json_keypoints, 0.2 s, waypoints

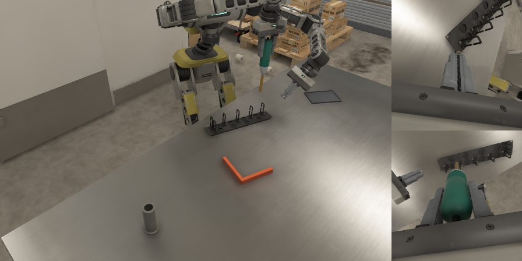R 499 -3 1088, 0 1 -100, 1 -100 -1, 36. L 474 148 850, 2 -73 -68, -73 -48 49, 2. Base. Camera 1400 -678 1590, -72 32 -62, 40 92 0
{"right": {"points": [498.2, -3.7, 1208.1, 498.5, 24.9, 1088.3, 498.8, -30.9, 1088.0]}, "left": {"points": [471.3, 235.4, 932.3, 466.3, 142.7, 855.5, 482.1, 153.2, 844.9]}, "base": [0.0, 0.0, 0.000]}

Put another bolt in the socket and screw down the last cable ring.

{"right": {"points": [497.8, -3.7, 1209.4, 498.3, 20.0, 1089.5, 498.5, -26.1, 1089.2]}, "left": {"points": [481.0, 204.2, 929.1, 476.1, 101.1, 867.0, 493.7, 107.0, 859.2]}, "base": [-0.1, 0.0, 0.000]}
